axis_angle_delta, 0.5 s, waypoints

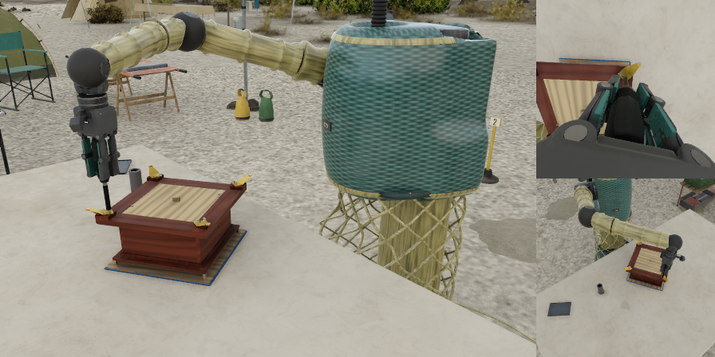R 842 177 259, 0 0 -100, 68 -73 0, 29. Base. Camera 788 1321 661, -27 -89 -37, -96 30 -1

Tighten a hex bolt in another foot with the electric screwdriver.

position: -0.3 0.1 2.6; rotation: 0.99 -0.12 0.08 0.2; gripper: 0.0
base: 0.0 0.0 0.0
